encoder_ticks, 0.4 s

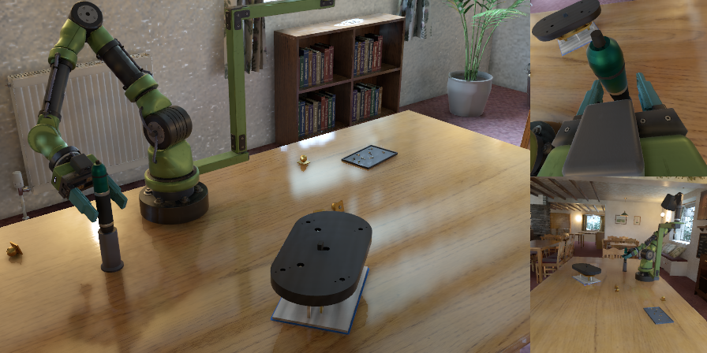R joints -22 -40 -106 136 17 55 -137, 167 -230 145, 85 22 -48, 25 -97 0, 62. Camera 1268 -612 718, -74 52 -42, 58 81 -2
1796,1593,841,3600,2237,2679,484,62

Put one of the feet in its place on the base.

1854,1605,858,3574,2182,2760,476,62
